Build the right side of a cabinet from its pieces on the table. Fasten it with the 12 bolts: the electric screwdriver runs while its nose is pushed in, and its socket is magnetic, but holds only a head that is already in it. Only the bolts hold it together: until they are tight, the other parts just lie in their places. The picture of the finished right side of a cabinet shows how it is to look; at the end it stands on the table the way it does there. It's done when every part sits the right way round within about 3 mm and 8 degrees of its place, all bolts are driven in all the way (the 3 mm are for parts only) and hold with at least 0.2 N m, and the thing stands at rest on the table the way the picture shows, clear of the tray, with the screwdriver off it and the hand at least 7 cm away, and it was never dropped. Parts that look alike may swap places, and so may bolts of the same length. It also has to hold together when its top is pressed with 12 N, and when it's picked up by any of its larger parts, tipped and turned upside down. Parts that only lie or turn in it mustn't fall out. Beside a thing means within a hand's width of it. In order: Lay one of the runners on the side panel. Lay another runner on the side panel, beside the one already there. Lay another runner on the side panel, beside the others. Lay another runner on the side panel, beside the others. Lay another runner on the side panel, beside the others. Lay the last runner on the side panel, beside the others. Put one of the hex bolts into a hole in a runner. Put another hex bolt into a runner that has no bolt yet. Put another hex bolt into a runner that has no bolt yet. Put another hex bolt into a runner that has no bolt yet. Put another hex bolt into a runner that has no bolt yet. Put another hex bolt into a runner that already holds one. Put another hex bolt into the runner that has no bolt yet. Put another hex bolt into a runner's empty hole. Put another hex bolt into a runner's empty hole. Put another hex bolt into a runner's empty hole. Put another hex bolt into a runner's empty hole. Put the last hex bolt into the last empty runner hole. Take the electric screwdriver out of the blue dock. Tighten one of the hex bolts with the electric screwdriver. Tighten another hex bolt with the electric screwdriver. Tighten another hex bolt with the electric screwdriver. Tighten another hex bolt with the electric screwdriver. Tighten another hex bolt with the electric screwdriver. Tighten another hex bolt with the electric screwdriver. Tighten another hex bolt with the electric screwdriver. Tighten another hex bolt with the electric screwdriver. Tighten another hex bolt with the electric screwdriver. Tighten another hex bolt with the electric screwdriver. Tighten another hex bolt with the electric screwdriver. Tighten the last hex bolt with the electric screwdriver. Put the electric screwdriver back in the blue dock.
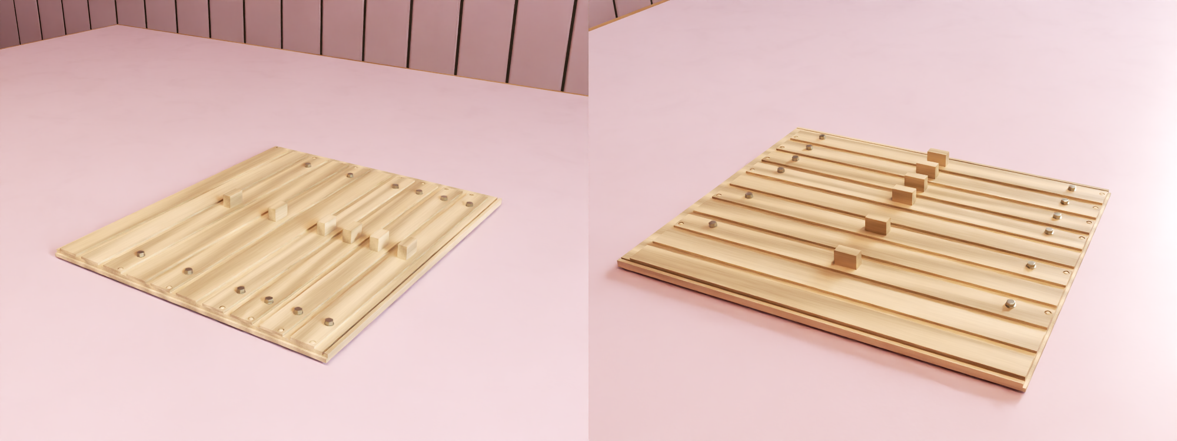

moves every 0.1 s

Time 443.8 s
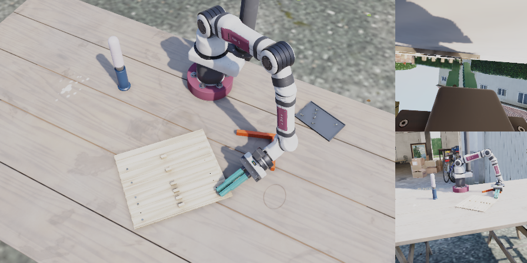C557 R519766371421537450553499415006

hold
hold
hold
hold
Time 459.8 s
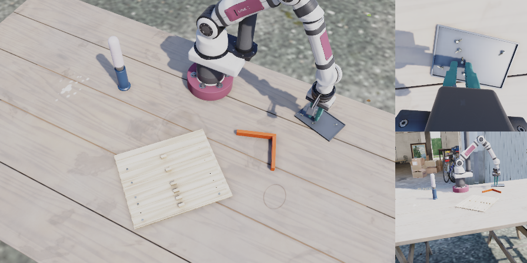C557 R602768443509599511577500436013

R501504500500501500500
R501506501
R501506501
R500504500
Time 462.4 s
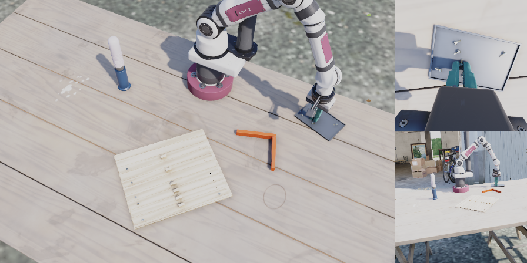C557 R602770443509599511576500435006

R498484496499501501500
R491482486496502504500
R484483476494503506500
R476485467492504509500
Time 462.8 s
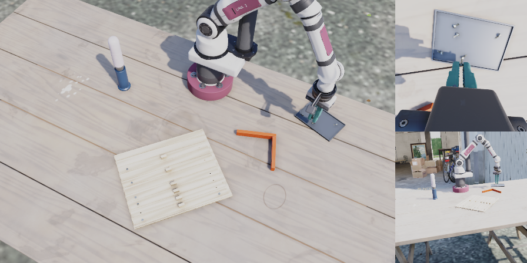C557 R597762435504600504574500433006

R470489462489505511500
R466493460488506512500
R465496461489506513500
R465498463489506514500
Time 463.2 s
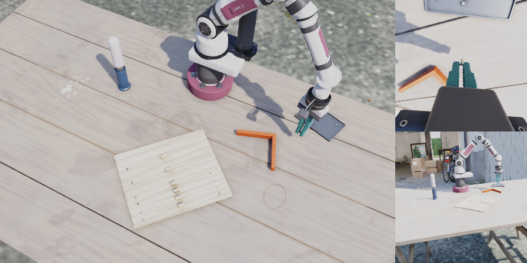C557 R583759418487599490568501426006

R464499464488505514500
R463499465488505514500
R461498466489506514500
R459497466489506514500
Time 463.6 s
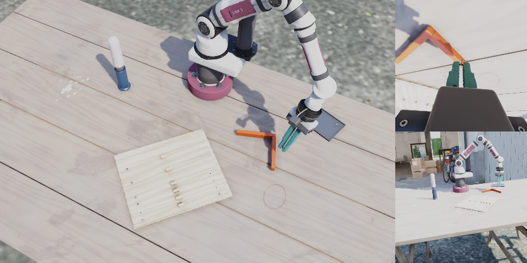C557 R567759404467591477561502421006

R457496468489506515500
R456496470489506516500
R457496472489506516500
R456497474489506516500
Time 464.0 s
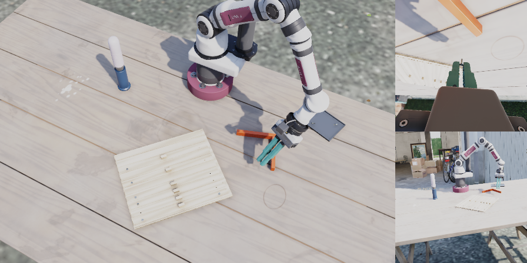C557 R548757391445577468552502415006

R456497476489506517500
R455497477489506519500
R454499479490506519500
R454502482490507520500
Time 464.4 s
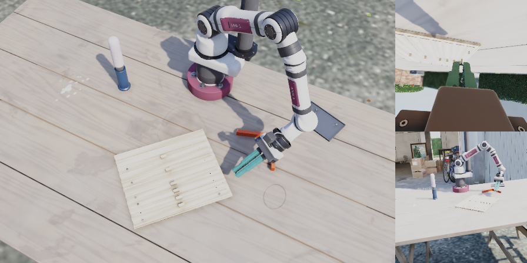C557 R528756381424555465543502410006

R458506485491506519500
R469513490493504515500
R481518494495503510500
R491516497
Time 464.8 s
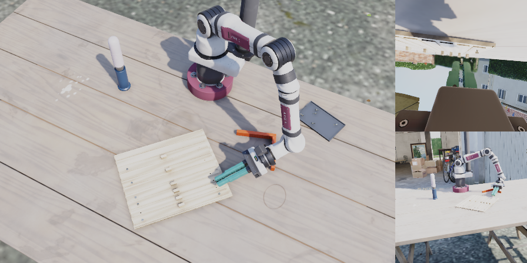C557 R517762377413536467536502407006

R498511499
R500508500
R500505500
R500502500
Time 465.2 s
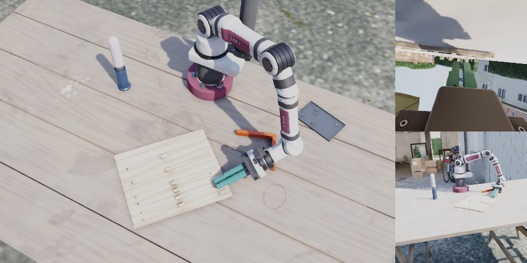C557 R516765377413536466537501407006

R500501500
hold
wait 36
R500501500500499500500
R500502499
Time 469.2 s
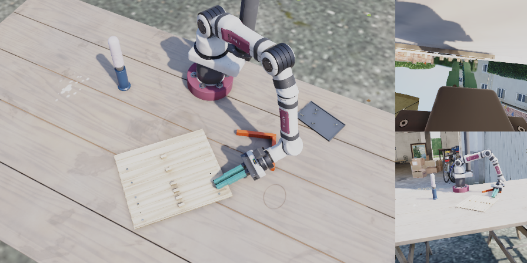C557 R516766377413536466537501407006

hold
R500501500
R499501500
R499501500
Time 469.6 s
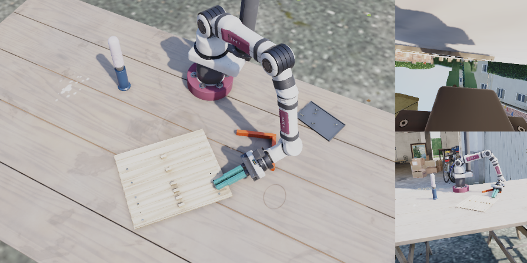C557 R516766377413536466537501407006

R500501500
R500501500
R500501500
hold
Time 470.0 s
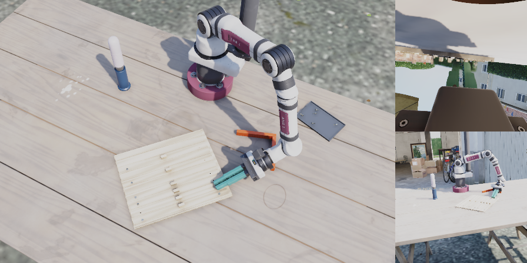C557 R516767377413536466537502407006

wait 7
R500501500
hold
R500501500
R500501500
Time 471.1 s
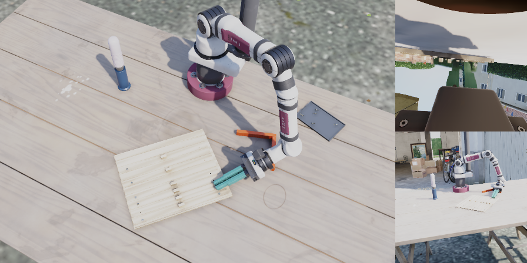C557 R516767377413536466537502407006

R500501500
R500501500500500499514
R500501500500500499508
hold
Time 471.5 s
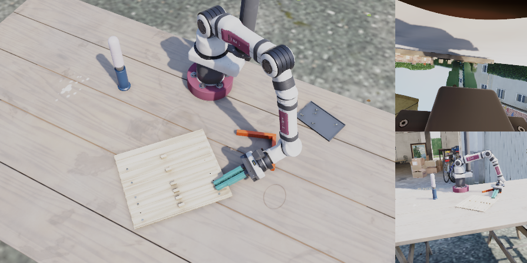C557 R516767377414537466537501407011

hold
hold
hold
hold
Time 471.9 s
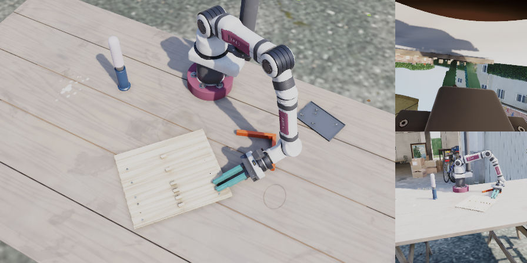C557 R516768377414537466537501407014

hold
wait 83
R500497500
R500490500
R503483501502498500500
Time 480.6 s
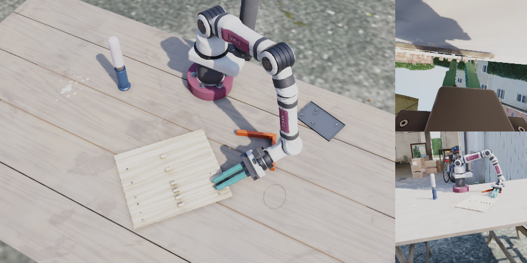C557 R516765377414537465538501407014

R513480504508495497500
R525482509515491494503
R536488515521486492500
R543495521525483491496
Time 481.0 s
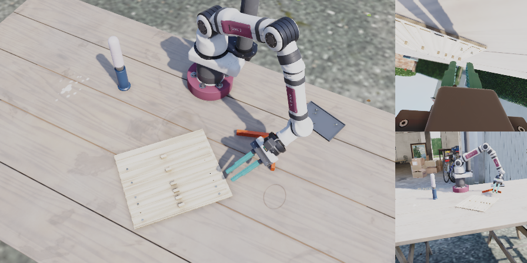C557 R529758382424554462554519418017

R545499525526481491500
R545500527524481491495
R544500528523481492506
R542501530523480492500
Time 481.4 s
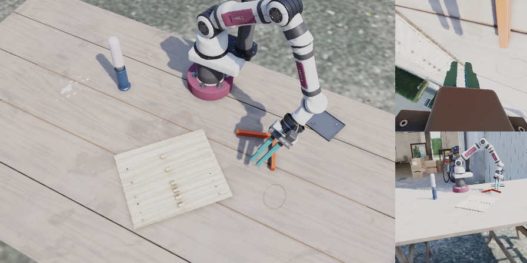C557 R546757392440572464575534444012

R541502531522480491500
R540502532521480491500
R539501534519480492500
R538500535519480492500
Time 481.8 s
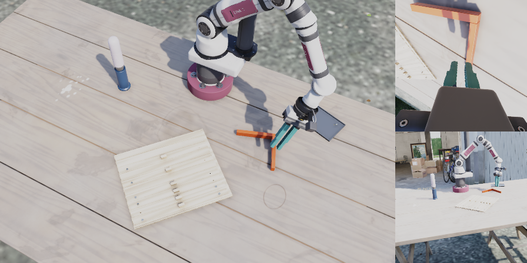C557 R563758406459587473591537481012

R537501537519479491500
R537502538518479491500
R535503539517479491500
R532504540516479491500
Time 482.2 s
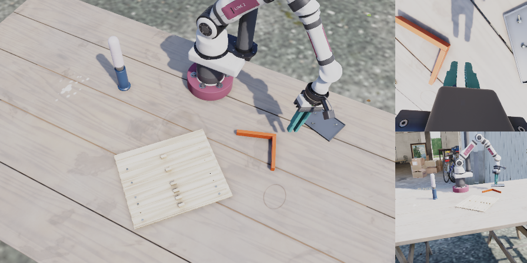C557 R579758422477596486595526520012

R531506542516480491500
R530509541515480491500
R527513538514482491500
R521516533512485492500
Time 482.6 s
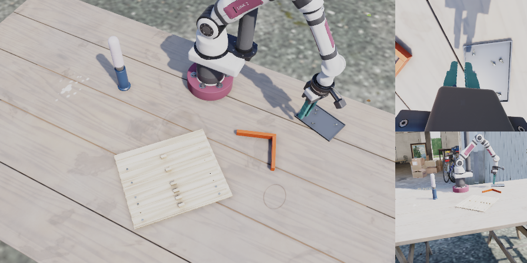C557 R593763441491600503585506553012

R513517520507491494500
R506516509504496497500
R502509503
hold
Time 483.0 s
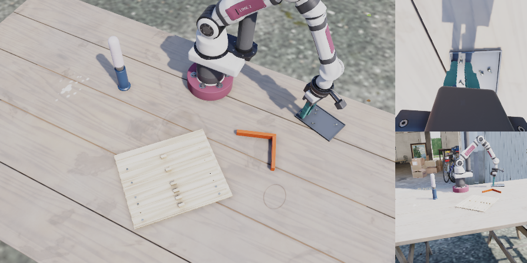C557 R595768445494600508581500558012

hold
hold
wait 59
R500501500
R500504501
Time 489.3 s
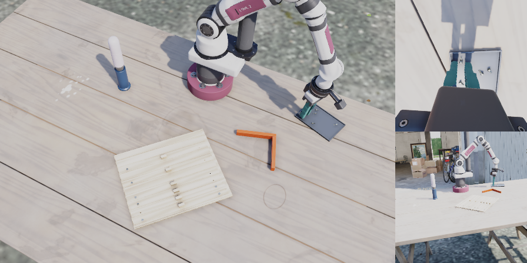C557 R595769445495600508581500558012

R500505501
R500506500
R500505500
hold
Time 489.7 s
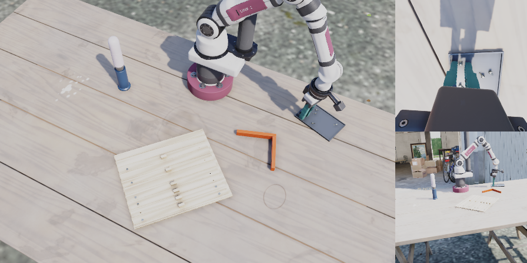C557 R595771445495600508581500558012

R500501500500501500488
hold
R500501500500500500500
hold
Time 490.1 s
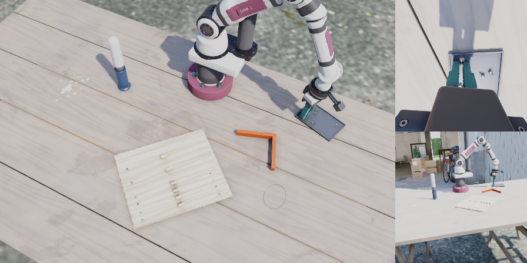C557 R595771445495600508582500558006

hold
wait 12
R499498500
R499491500
R497484495498502500500
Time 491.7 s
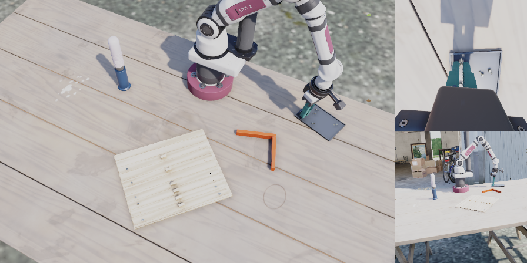C557 R595769445495600508582500558006

R491480485495506502500
R483482475491510504500
R477486466487514505500
R473490461485517505500
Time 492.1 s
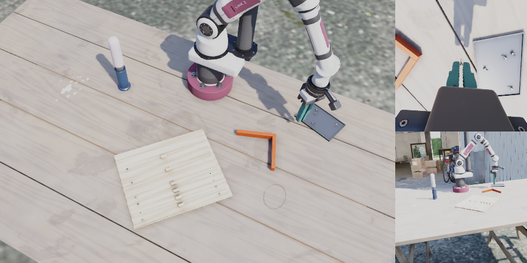C557 R587761433491599494590511541006

R471493459483518505500
R470495459482518505500
R470496461482517505500
R468497462482517505500
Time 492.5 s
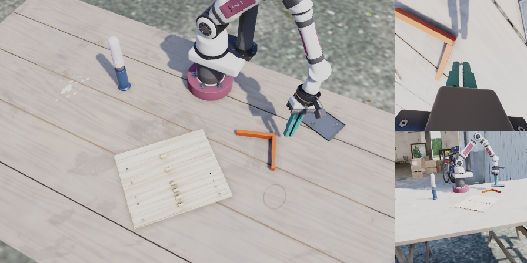C557 R573759416481595474597523512006

R465497464482518504500
R464497466481518504500
R462497468480517504500
R461497469479517504500
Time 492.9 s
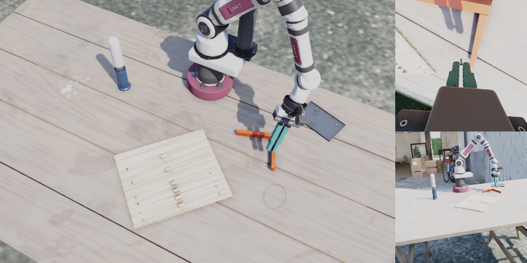C557 R557758402467584457594526479006

R460497470479518503500
R459497471478517503500
R457496474477517503500
R456496477476517503500
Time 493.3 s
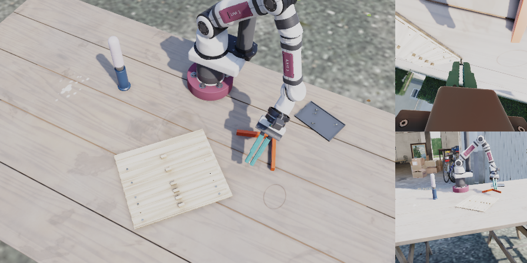C557 R539756390452566443584517448006

R455497480475517503500
R454500484474516503500
R454504487473515504500
R461510491476512504500
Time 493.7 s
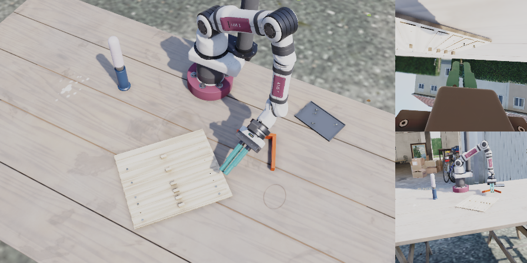C557 R519757383435541436569496427006

R473516497483508502500
R485517500490505501500
R494513501
R499508500499500500500
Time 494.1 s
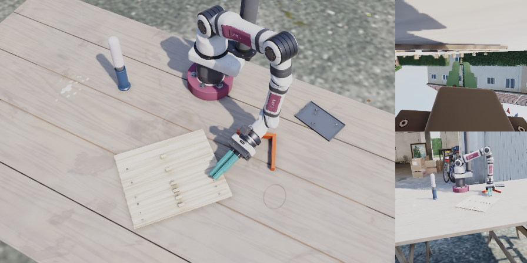C557 R514764383430531436564487424006

R501506500
R500505500
hold
hold
hold
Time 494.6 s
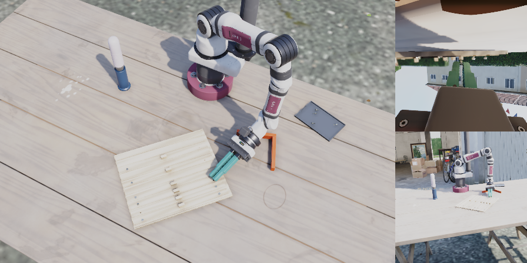C557 R514765383431532435564487425006

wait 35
R500501500500501500500
hold
R501501500500501500500
R501501500
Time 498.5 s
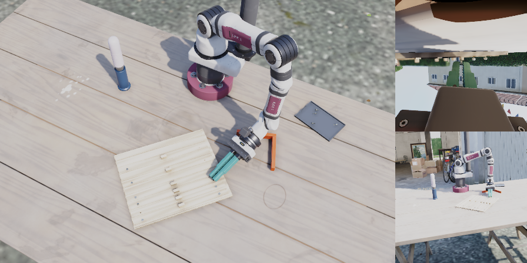C557 R514766383430531436563487424006

R500502500
hold
R500501500
R500501500
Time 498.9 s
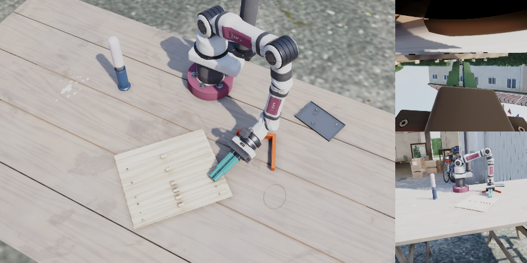C557 R514766383430531436563487424006

R500501500
hold
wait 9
R500501500
hold
